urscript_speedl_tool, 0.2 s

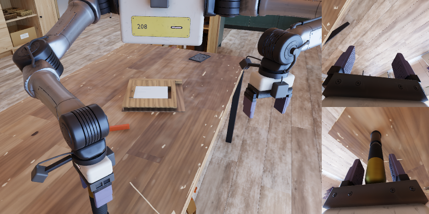R -146 460 408, 1 100 -1, -61 1 79, 58. L 280 362 599, 0 100 0, 97 0 24, 85. Base. Camera 650, 0 51 86, 100 0 0

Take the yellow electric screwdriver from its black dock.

speedl(in_tool([0.001, 0.001, 0.002, 0.00, 0.00, 0.00]), a=5) # right
rq_move(206) # right
speedl(in_tool([0.000, 0.000, 0.000, 0.00, 0.00, 0.00]), a=5) # left
rq_move(24) # left
set_base([0.000, 0.000, 0.00])
